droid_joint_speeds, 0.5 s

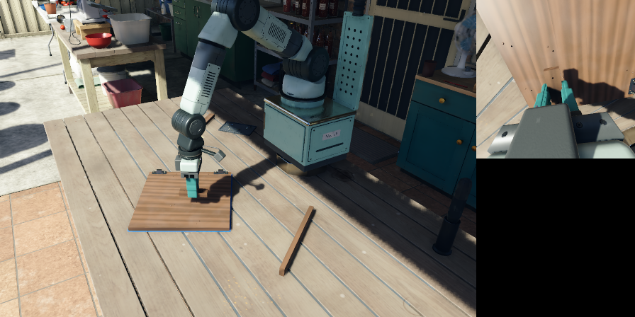R joints -12 52 0 103 1 25 43, 471 64 72, 0 0 -100, -54 -84 0, 25. Camera 830 963 729, -43 -75 -49, -87 50 0

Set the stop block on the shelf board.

[0.12, 0.20, 0.02, -0.21, -0.04, 0.01, -0.14, 1.00]
